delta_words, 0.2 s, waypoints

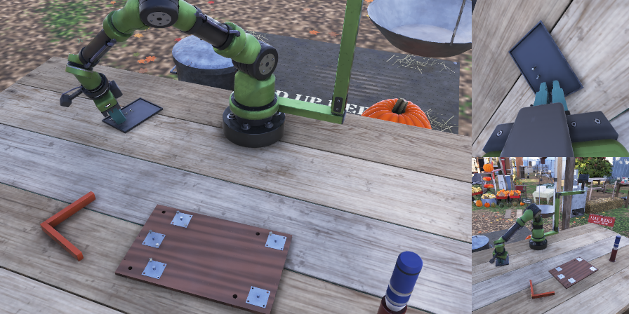R -337 721 1058, 19 92 36, 48 23 -85, 12. Camera 1502, -1 64 77, 100 1 0

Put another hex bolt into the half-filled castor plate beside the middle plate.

R down 2 close 5
